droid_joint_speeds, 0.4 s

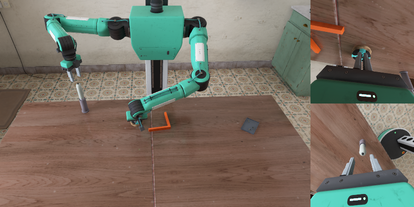R joints 63 97 -56 129 -84 93 -32, 370 -471 266, -1 0 -100, -90 43 0, 48. L joints 72 0 -93 66 101 -87 -105, 509 -120 50, -46 -7 -89, 16 -99 -1, 6. Torso joints 631. Base. Camera 1443 -4 989, -76 -1 -65, 0 100 0

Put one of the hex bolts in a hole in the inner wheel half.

[0.00, 0.00, 0.00, 0.00, 0.00, 0.00, 0.00, 0.56, 0.00, -0.06, -0.04, -0.10, -0.01, -0.07, 0.01, 1.00, 0.000, 0.000, 0.000, 0.000]
